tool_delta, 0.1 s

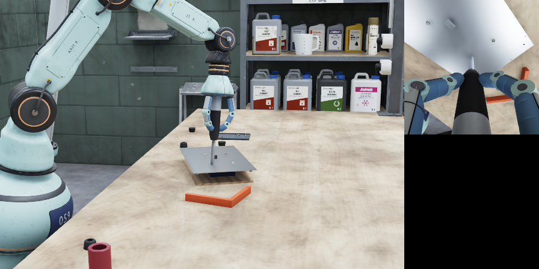R 34 331 1642, -8 98 -17, 42 -12 -90, 23, tips 0 -19 146, 16 9 146, -18 11 146. Base. Camera 1244, 0 21 98, 100 1 0

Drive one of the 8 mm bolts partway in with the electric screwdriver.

R497495501497504500485t498527484i469482476m534478472 B500500500
